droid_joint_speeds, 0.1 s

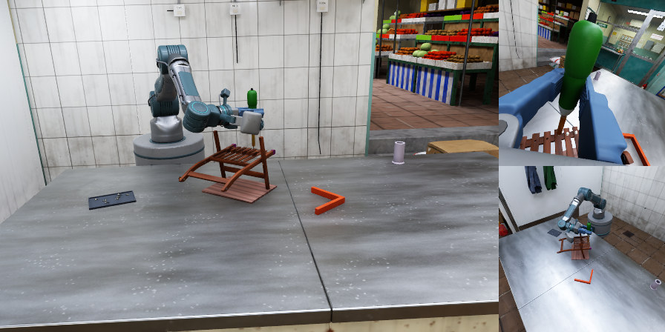R joints -18 52 68 77 102 58, 551 412 260, -56 82 -10, 83 56 0, 25. Torso joints 55. Base. Camera 1924 324 534, -95 3 -32, 5 100 -3

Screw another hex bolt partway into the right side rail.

[0.00, 0.02, 0.01, -0.01, -0.01, -0.03, 1.00, 0.000, 0.000, 0.000, 0.00]
